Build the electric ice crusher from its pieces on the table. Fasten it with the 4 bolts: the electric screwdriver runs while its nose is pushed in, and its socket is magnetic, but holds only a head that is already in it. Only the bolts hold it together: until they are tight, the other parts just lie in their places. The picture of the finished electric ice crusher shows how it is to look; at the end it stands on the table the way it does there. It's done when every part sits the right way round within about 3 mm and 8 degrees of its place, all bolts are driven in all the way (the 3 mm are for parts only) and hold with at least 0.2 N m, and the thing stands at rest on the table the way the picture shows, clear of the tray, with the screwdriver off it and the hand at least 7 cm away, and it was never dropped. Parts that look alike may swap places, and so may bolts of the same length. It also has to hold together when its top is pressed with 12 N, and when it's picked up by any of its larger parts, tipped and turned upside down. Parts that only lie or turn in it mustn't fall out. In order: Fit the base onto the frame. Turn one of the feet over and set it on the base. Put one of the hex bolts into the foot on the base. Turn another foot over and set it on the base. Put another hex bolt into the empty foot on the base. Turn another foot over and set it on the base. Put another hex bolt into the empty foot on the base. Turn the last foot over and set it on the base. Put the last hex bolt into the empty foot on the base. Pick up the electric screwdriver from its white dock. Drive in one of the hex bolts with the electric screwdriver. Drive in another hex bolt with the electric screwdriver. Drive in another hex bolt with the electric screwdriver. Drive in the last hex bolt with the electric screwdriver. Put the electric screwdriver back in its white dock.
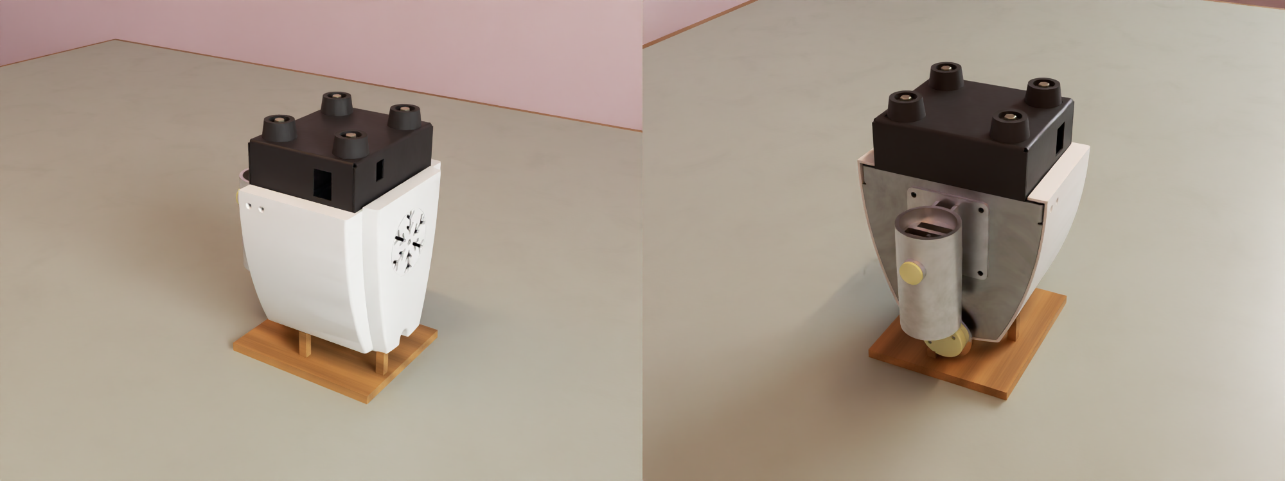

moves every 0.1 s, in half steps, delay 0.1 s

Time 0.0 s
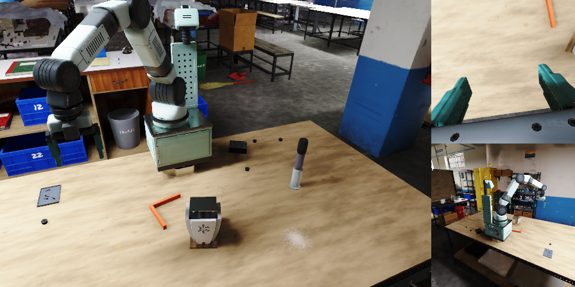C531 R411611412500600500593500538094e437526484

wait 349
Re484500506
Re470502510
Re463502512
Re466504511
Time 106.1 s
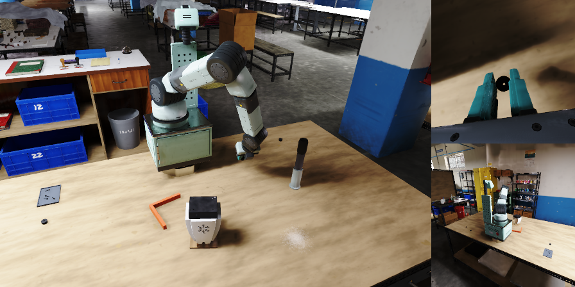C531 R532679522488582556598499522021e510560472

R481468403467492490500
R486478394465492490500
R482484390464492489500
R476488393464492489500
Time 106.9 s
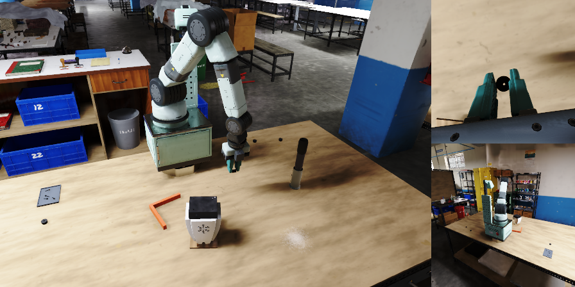C531 R519670481497599514594498533021e495536484

R424488417485492495500
R421488422488494499500
R417488427492494500500
R415490435496492501500
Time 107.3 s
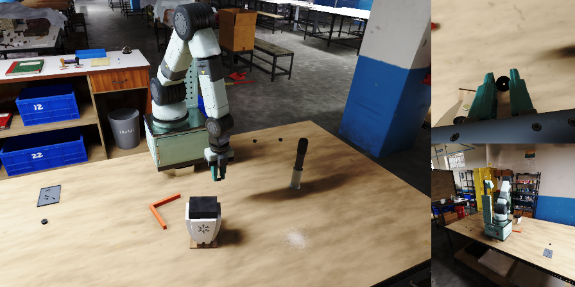C531 R503667464500600503593499538021e485532481

R407488439498492499500
R406488445498492499500e417494477
R404490451498494499500
R401492454498494501500
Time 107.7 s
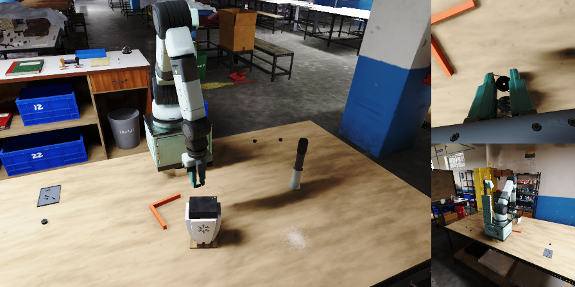C531 R484665452500600501590499543021e469530476

R400496456498492501500
R403506454500492500500
R415528450500492500500
R439556444500492500500
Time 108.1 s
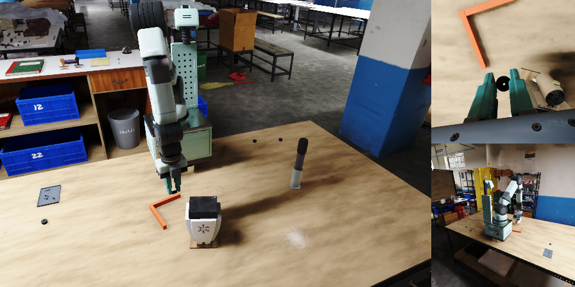C531 R463665442500600501588499548021e453531473

R468574445499494502500
R493586448499494502500
R509584457498492501500
R514572469498494499500
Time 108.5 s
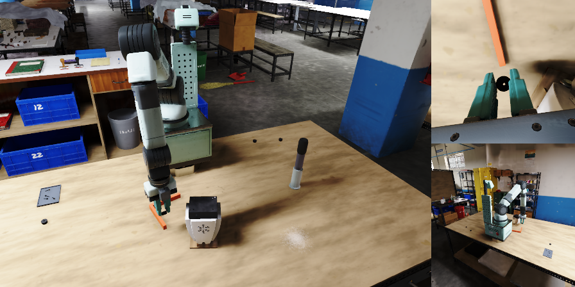C531 R458681431500600501585500553021e448544460

R513552479498496499500
R508536488
R506524493
R502512499
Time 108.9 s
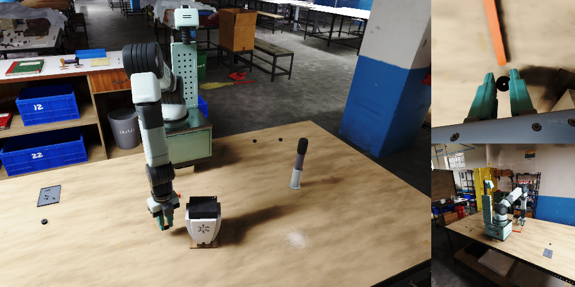C531 R460692427500600500584500555021e451555452

hold
R500502500
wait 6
R502502501
R501506502
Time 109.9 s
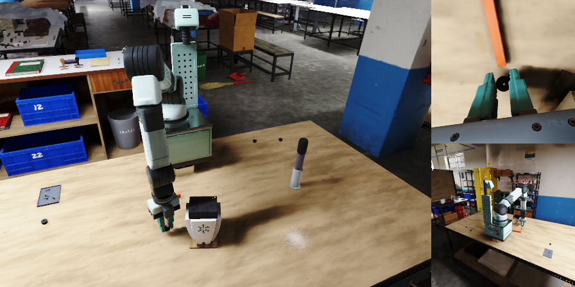C531 R460693427500600500584500555021e452556451

R500508506
R497508510
R495504511
R493502510
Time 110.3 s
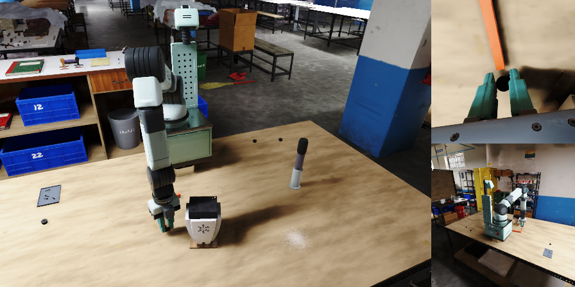C531 R460694428500600500584500555021e453557450

R493500508
R493498508
R493496508
R493496510
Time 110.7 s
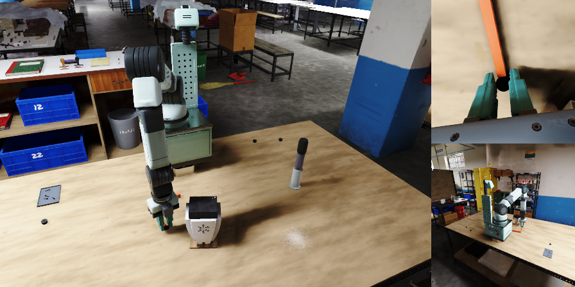C531 R459694430500600500584500555021e453557451

R493498510
R493500508
R494500507
R493502508
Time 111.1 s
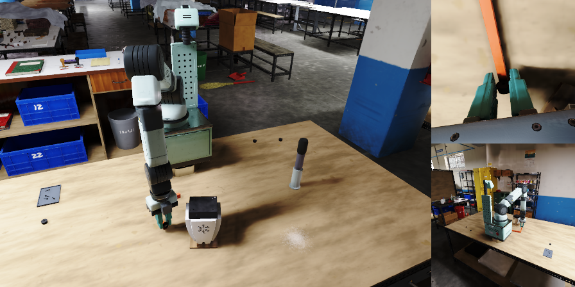C531 R457694432500600500584500555021e452556451

R495502509
R495504511
R495504509
R494504507
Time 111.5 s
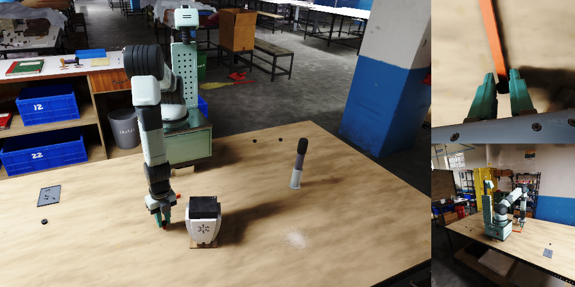C531 R456694434500600500584500555021e452556451

R496504505
R497502503500500500514
R499502502500500500508
hold
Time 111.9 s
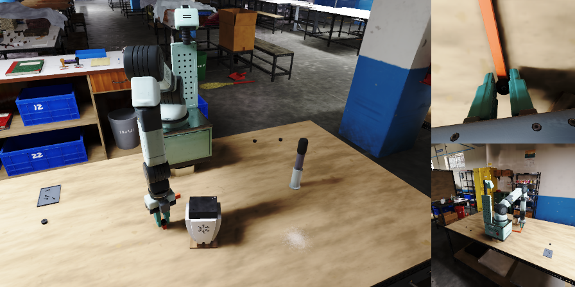C531 R455695435500600500584500555021e452556451

R500500500
hold
R500496500
R500492500
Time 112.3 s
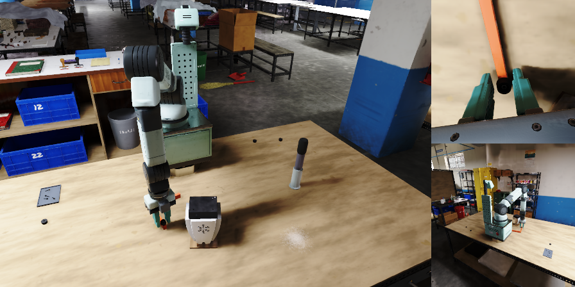C531 R455695435500600500584500555029e452556451

R500492500
hold
hold
R500500500500500500497
R500500500500500500496
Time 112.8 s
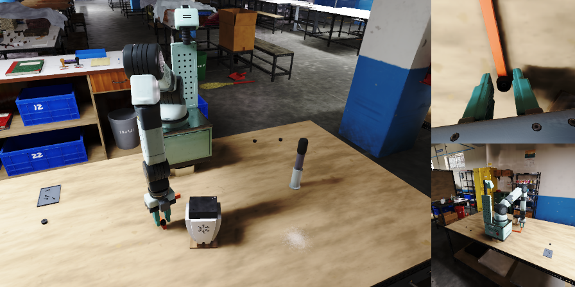C531 R455693435500600500584500555029e452555452

R500500500500500500509
R500500500500500500497
R500500500500500500497
hold
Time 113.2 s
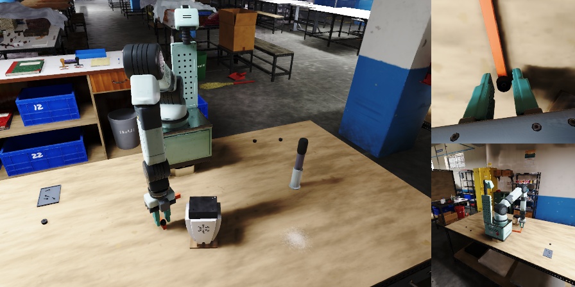C531 R455693435500600500584500555028e452555452

R500500500500500500497
R500500500500500500497
hold
R500500500500500500497
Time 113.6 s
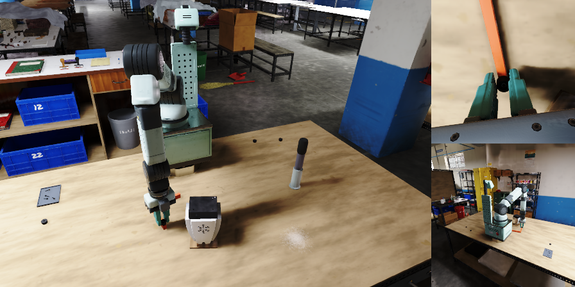C531 R455693435500600500584500555020e452555452

hold
hold
hold
hold
R500500500500500500496
R500500500500500500509
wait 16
R500498500
R500488500
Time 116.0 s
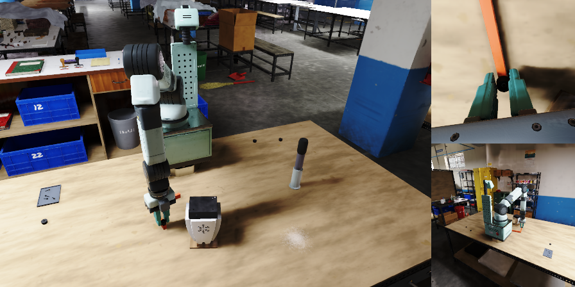C531 R455693435500600500584500555020e452555452

R501474498
R505452497
R511430497
R519410493500504500500
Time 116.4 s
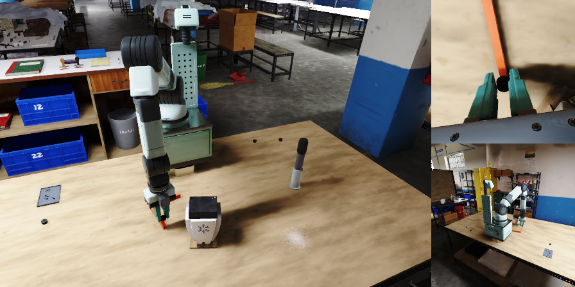C531 R456686435500600500584500555020e450550455

R528402491502506501500
R538400486502508501500
R547406481501508498500e501450554
R561416476501510498500
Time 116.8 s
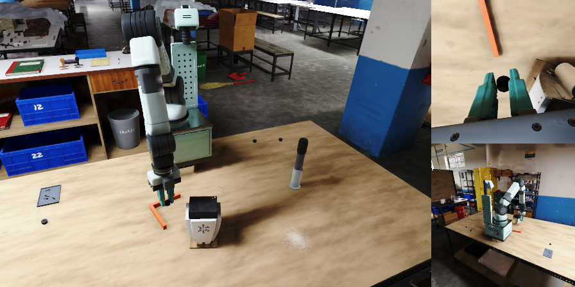C531 R462666432500600500586500551020e449536467

R573428472500510500500
R586442469500510500500
R594454465500510500500
R594470465500510500500
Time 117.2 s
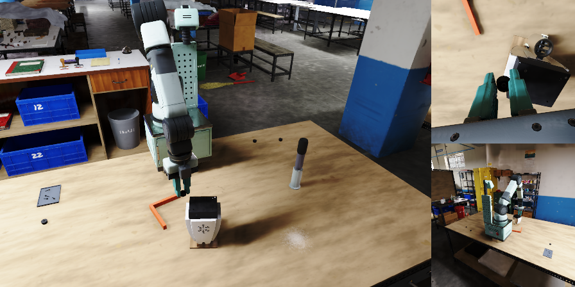C531 R478652426500600500589500545020e455531474

R596482466500508500500
R579498471500508500500
R561510476500506500500
R538520486
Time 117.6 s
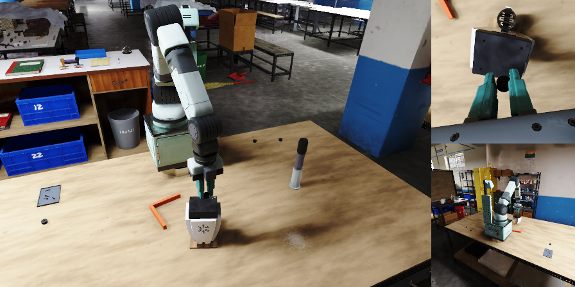C531 R496649420499600500592500539020e464534471

R519522493501502498500
R505516497
R502508499
R502504501498500499500
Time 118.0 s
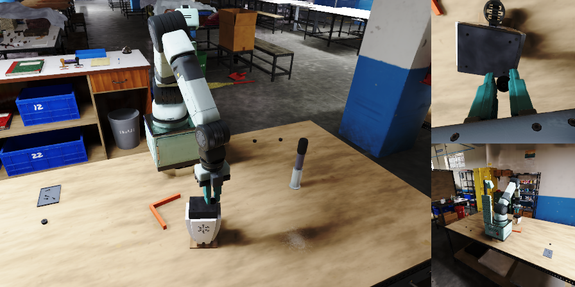C531 R500652418500600501593499538020e468537468

hold
hold
hold
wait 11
R498504499
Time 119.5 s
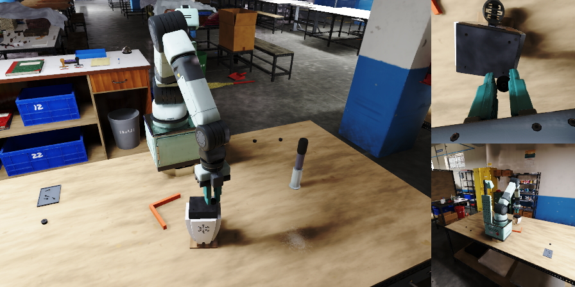C531 R500653418500600500593500538020e468537468

R498510499
R500516500e497510489
R502520501
R500522500
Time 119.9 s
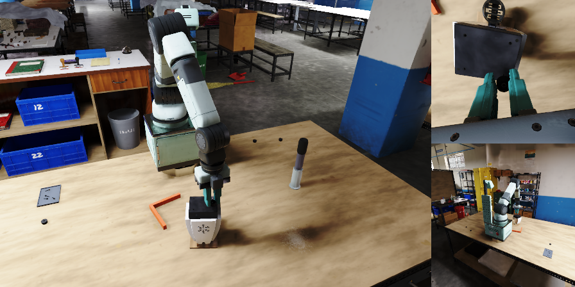C531 R500655418500600500593500538020e468538467

R500520500
R500514500
R499510502
R500508500
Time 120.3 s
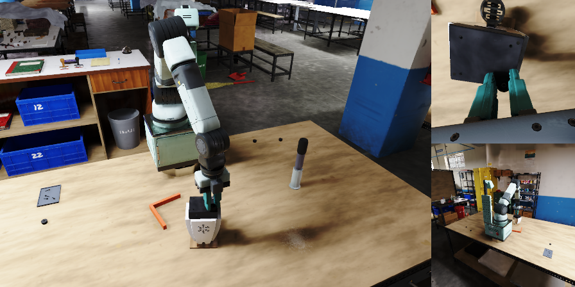C531 R500659418500600500593500538020e468540465

hold
R500502500
hold
R500500500
hold
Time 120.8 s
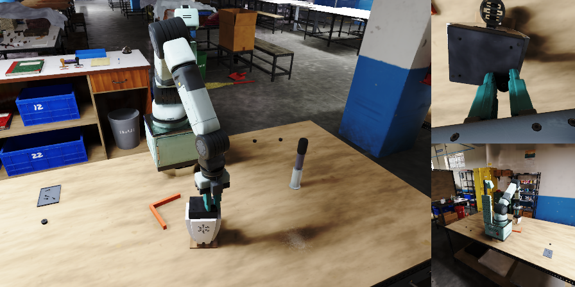C531 R500660418500600500593500538020e468541464

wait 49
R500500500500500500514
R500500500500500500510
hold
hold
hold
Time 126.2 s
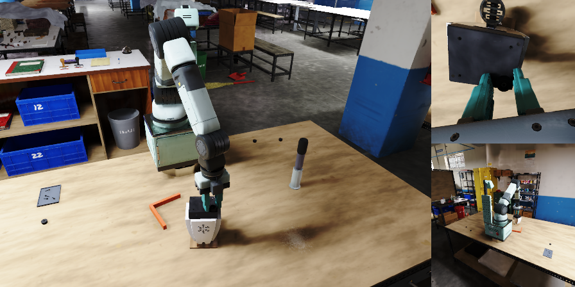C531 R500660418500600500593500538030e469541464

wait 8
R498494501
R495482503
R477470508
R456462514500502500500
R430462525500508500500
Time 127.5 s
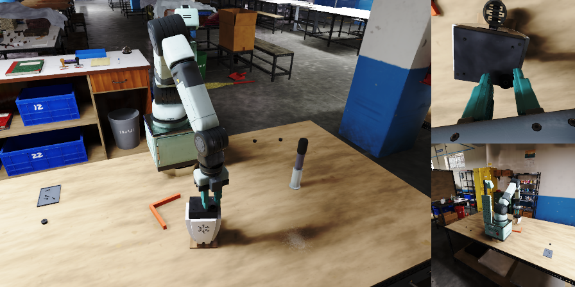C531 R498656419500600500593500538030e467538466

R413472535500512500500
R401484539502520501500
R398492541502524501500
R399500539500526500500
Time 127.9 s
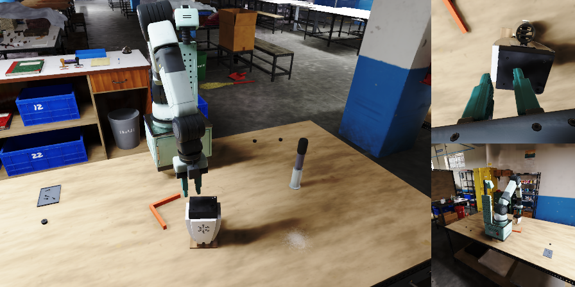C531 R481650426500600500596500529030e458530475

R397506538500528500500
R397512538502528501500
R399514537502526501500
R399516537500526500500
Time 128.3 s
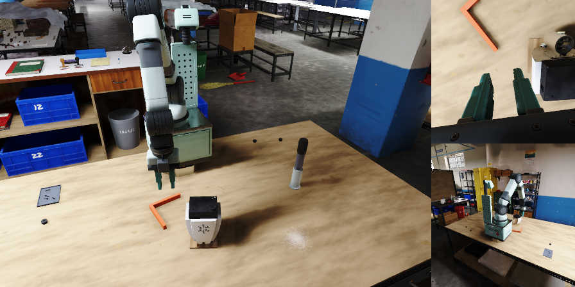C531 R460651434501600500599499510030e449526480

R401518539500528500500
R398520541502528501500
R399522539502528501500
R397522538500528500500
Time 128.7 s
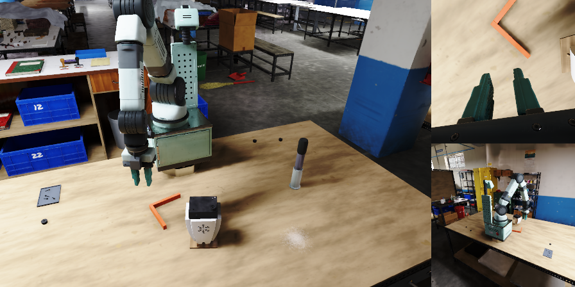C531 R439655442501600500600499490030e440526483

R399522539500528500500
R401522537500526500500
R399524537502526501500
R399526537502526501500
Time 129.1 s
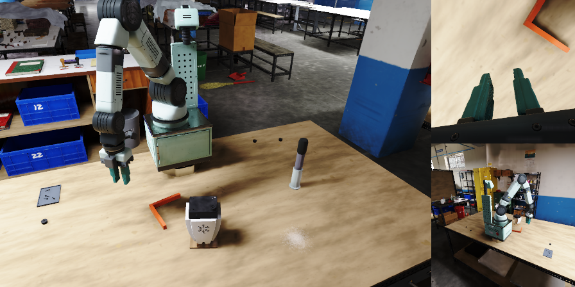C531 R418660450502600500596499471030e428528484

R399526537502528501500
R402526536500528500500
R401528537500528500500
R401528537500526500500
